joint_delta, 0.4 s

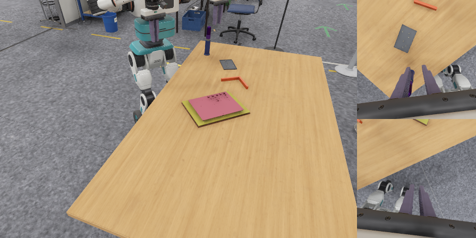R joints 104 40 -81 103 105 -105 57, 429 -173 287, -1 0 -100, 14 -99 0, 14. L joints 106 69 -79 118 108 -110 60, 359 315 289, 0 0 -100, 14 -99 0, 32. Torso joints 339. Base. Camera 1629 -686 783, -67 37 -64, 49 87 0

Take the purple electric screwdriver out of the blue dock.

R500503501506500500503500 L499499500501499501503500 B549506643
